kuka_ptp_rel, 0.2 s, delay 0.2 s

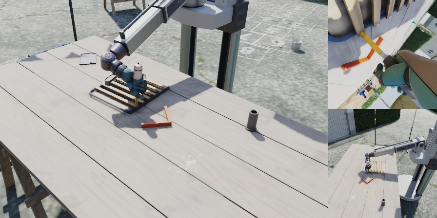R joints -9 73 285 68 -85 154, 766 328 119, 43 88 -20, -87 34 -35, 0, tips 36 65 102, 19 32 74, 6 29 74, -8 26 69, -21 27 70. Torso joints 691. Base. Camera 1573 1208 853, -61 -56 -56, -68 73 1

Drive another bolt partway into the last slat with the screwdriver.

PTP_REL {A1 -2.05, A2 1.23, A3 -5.4, A4 -6.75, A5 2.52, A6 2.72}
